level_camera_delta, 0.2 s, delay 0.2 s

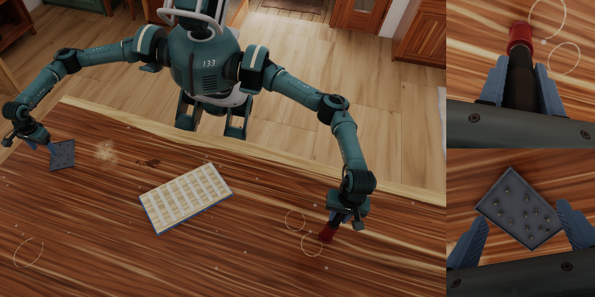R -700 972 741, -1 100 0, -96 -1 29, 78. L 347 908 422, 1 100 -1, -97 1 25, 28. Base. Camera 1072, -1 80 61, 100 1 0

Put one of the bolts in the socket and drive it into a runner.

R512529499500493500447 L500504500500500501472 B500500500
